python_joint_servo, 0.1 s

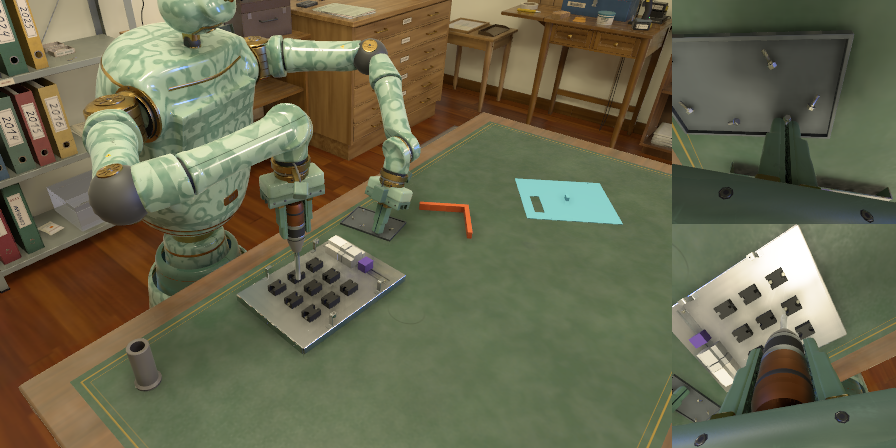R joints 105 47 -82 110 -127 121 57, 486 -210 202, 0 0 -100, -57 -82 0, 38. L joints 108 26 -127 84 -73 56 95, 532 109 18, -12 -32 -94, 94 -35 0, 2. Torso joints 237. Base. Camera 930 -903 775, -38 73 -57, 89 45 -1
right.servo_j([1.825, 0.824, -1.438, 1.921, -2.223, 2.120, 0.987])
right.gripper.move(0.038)
left.servo_j([1.889, 0.449, -2.209, 1.474, -1.269, 0.972, 1.658])
left.gripper.move(0.002)
torso.move(0.237)
base.move(0.000, 0.000, 0.000)

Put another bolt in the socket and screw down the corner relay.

right.servo_j([1.840, 0.784, -1.435, 1.924, -2.214, 2.132, 0.985])
right.gripper.move(0.028)
left.servo_j([1.912, 0.457, -2.206, 1.491, -1.268, 0.989, 1.656])
left.gripper.move(0.000)
